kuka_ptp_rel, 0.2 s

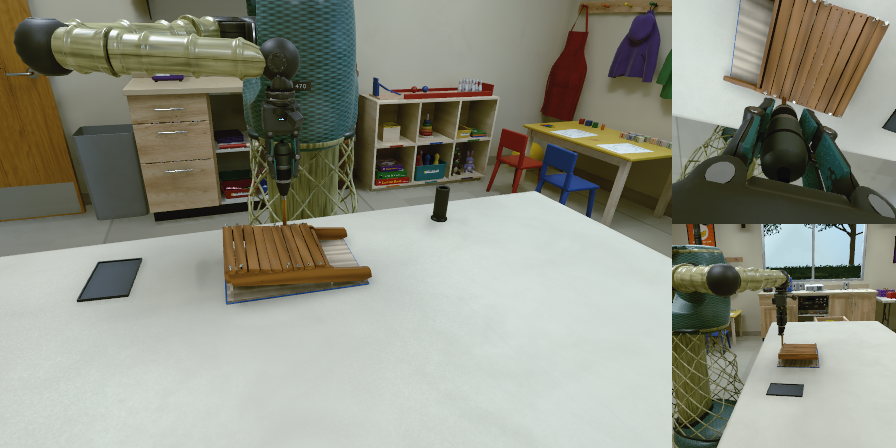R joints 90 39 88 126 89 89 -104, 558 -44 211, 0 0 -100, 19 -98 0, 35. Torso joints 671. Base. Camera 1463 4 517, -89 8 -45, 8 100 2

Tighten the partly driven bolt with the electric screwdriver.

PTP_REL {A1 -0.11, A2 0.11, A3 -0.15, A4 0.08, A5 -0.20, A6 -0.14, A7 -0.02}
GRIP(25.3)
